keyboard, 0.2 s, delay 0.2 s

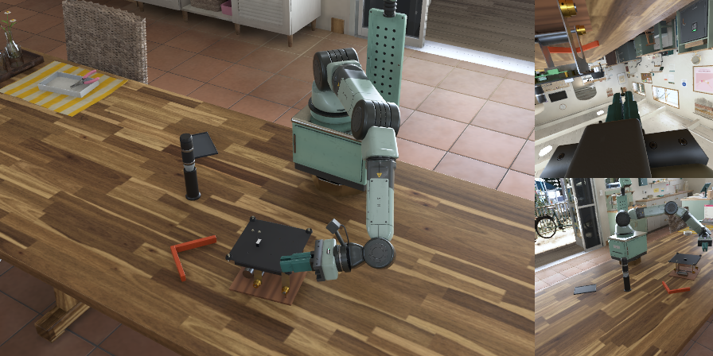R 3 1100 1191, -97 21 12, -12 0 -99, 6. Camera 1263, -2 58 82, 100 4 0

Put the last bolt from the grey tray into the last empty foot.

> d1 f1 x6
